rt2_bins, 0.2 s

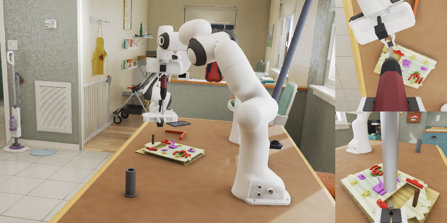R 519 -185 127, -34 94 -9, 94 34 0, 2. L 517 -178 370, 0 0 -100, -100 0 0, 34. Camera 208 1623 590, 15 -96 -22, -99 -16 4

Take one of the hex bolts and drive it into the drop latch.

0 128 128 128 128 128 128 255 128 128 128 128 128 128 255
